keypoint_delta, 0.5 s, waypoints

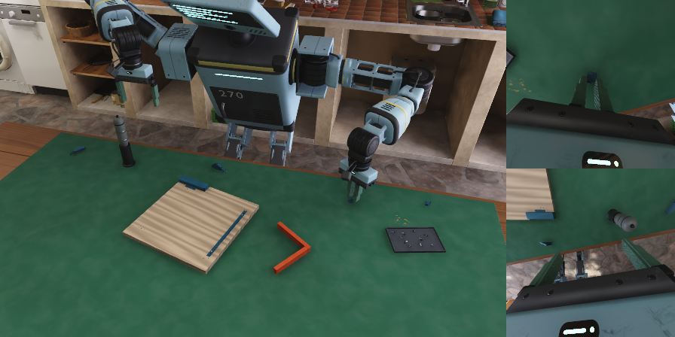R -385 612 1189, 0 100 0, -96 0 28, 110. L 315 854 973, 0 100 -1, -62 1 79, 15. Base. Camera 889, -1 60 80, 100 1 0

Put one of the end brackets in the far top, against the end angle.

R500500500 L498463499503500497498500505 B500500500
